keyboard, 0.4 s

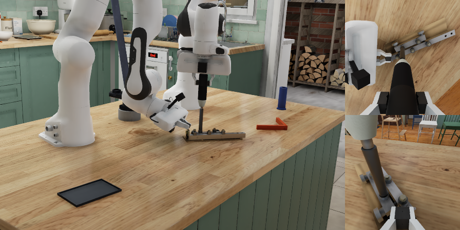R 72 477 1576, 88 33 -35, -37 1 -93, 0. L 126 307 1587, 0 100 1, 98 0 -20, 34. Camera 1295, 1 27 96, 100 -3 0

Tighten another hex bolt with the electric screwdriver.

L> f2 x33
